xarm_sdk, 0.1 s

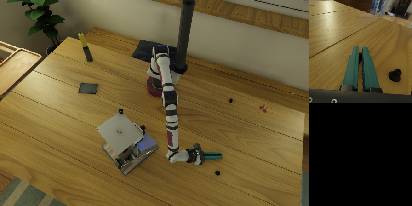R 305 459 31, -47 85 -22, 86 50 9, 6. Camera 768 315 1054, -51 -23 -83, -41 91 -1
arm.set_servo_cartesian([305.3, 459.2, 31.5, 157.1, -76.0, 142.4])
arm.set_gripper_position(65)

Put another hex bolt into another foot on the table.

arm.set_servo_cartesian([305.3, 459.2, 31.6, 157.2, -76.0, 142.4])
arm.set_gripper_position(214)
